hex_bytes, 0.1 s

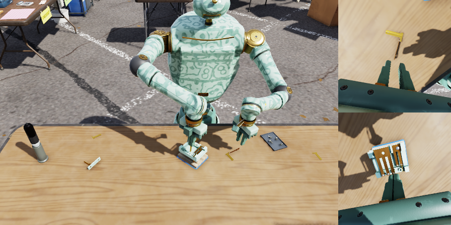R 97 812 792, -1 100 0, 75 0 -66, 0. L 336 867 860, -2 100 4, -49 -5 87, 20. Base. Camera 1695, 0 63 78, 100 0 0

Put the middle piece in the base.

7FB80481A800800800FFF800800800800800800D27800800800
